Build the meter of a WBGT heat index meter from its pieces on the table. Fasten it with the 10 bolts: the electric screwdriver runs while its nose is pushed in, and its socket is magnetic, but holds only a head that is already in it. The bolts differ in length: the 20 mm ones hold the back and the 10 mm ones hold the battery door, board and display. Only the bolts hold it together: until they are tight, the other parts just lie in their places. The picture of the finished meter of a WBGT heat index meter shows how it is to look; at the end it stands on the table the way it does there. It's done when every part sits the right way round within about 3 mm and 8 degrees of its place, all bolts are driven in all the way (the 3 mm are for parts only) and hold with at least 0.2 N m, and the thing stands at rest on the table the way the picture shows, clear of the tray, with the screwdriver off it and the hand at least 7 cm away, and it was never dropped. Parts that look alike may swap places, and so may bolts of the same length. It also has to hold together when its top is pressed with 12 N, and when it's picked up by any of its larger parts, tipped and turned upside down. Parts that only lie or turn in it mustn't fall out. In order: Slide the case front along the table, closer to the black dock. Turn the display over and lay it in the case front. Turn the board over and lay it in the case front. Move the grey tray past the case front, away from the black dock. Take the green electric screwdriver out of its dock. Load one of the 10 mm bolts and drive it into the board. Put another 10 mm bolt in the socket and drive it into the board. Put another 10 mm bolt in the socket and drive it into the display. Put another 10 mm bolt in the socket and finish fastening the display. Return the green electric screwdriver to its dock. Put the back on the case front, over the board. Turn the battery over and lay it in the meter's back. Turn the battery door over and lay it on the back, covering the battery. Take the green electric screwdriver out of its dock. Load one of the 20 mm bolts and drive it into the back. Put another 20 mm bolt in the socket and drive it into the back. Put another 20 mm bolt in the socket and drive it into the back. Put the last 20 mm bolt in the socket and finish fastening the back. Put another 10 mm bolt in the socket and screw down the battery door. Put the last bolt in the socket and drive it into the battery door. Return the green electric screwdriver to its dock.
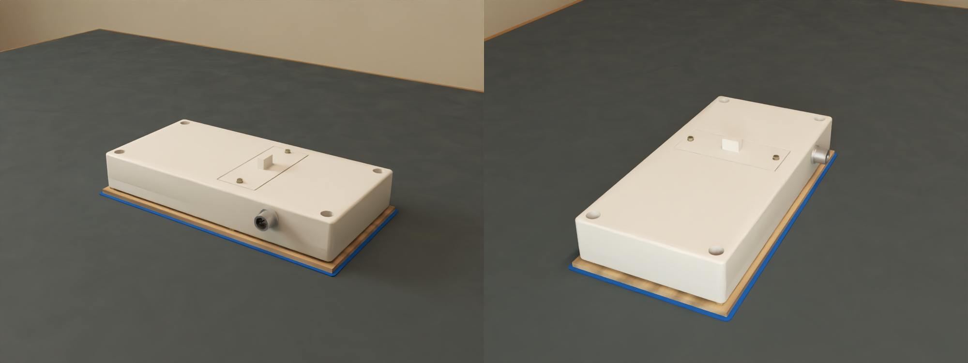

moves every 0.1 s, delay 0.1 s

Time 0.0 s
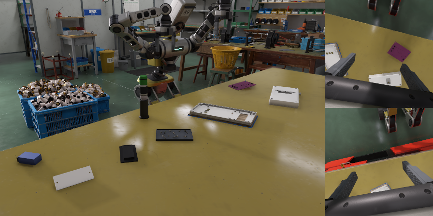C521 R502556628500600499573501568110e433520637 L586535647500600501573499568110e585514711

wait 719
R500499500 L500499500
R500495500 L500495500e500495500
R500489500e500488500 L500489500e500488500
R500482500e500481500 L500482500e501481500
R500476500e500476500 L500476500e501476500
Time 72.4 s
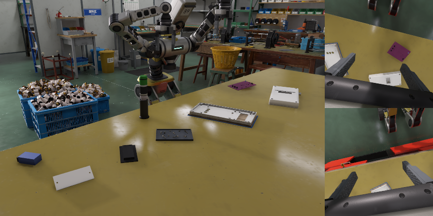C521 R502553628500600499573501568110e433518637 L586533647500600501573499568110e584511711

R500472500e500471499 L500472500e501471500
R500469500e499468499 L500469500e501467500
R500469500e499466498 L500468499e503465500
R500470500e498466496 L500470499e506464500
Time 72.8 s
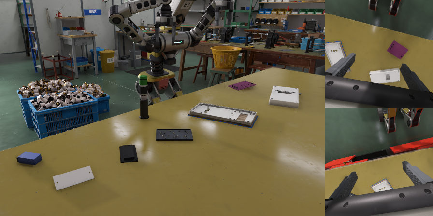C521 R502541628500600499573501568110e434507638 L586521647500600500573500568110e583501711

R500474500e497468495 L500473499e509464501
R500479500e496472494 L500478498e510468501
R500486500e496478493 L500484498e511474500
R500493500e496486494 L500492498e511482500
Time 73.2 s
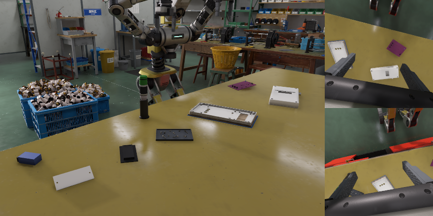C521 R502529628499600499573501568110e434496638 L586509648501600499573500568110e582490711

hold
hold
hold
hold
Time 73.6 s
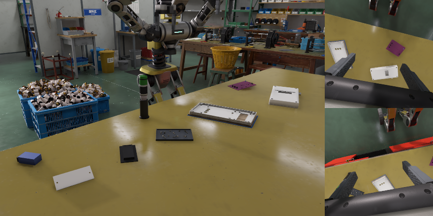C521 R502528628500600499573501568110e433492637 L586507647500600501573499568110e585486711

L500499500
hold
hold
R499500500500501500500
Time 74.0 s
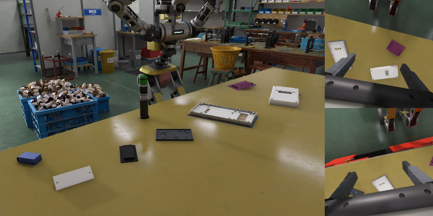C521 R502527628500600499573501568110e433492637 L586507647500600501573499568110e584486711

R498500499500502499500
R497500497500505499500
R495500496500508498500
R494500495500510497500e491504504
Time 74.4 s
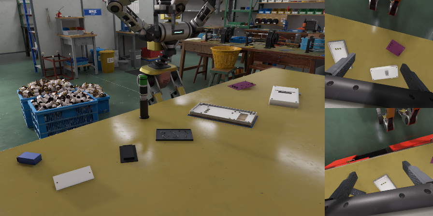C521 R501527627501600499577500564110e433493637 L586507647500600501573499568110e584486711

R492501494500512497500
R490501493501515496500e488508505
R489502492501517496500
R489502492502519495500e486512505
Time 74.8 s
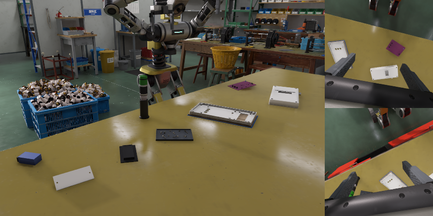C521 R498528624507600499588494547110e428496638 L586507647500600501573499568110e585486711

R489504492503521494500
R489505491503523494500e485516504
R489506491504523494500
R491507492506524493500e486520502
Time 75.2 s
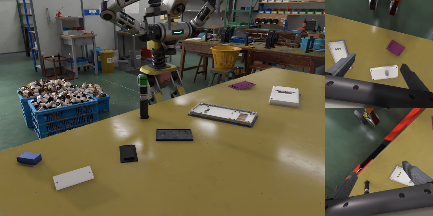C521 R493530620516599500598485515110e421502640 L586507647500600501573499568110e584486711

R493509492507524493500
R495511492508524493500e489523500
R497512493509524493500
R500512494510524493500e494525496
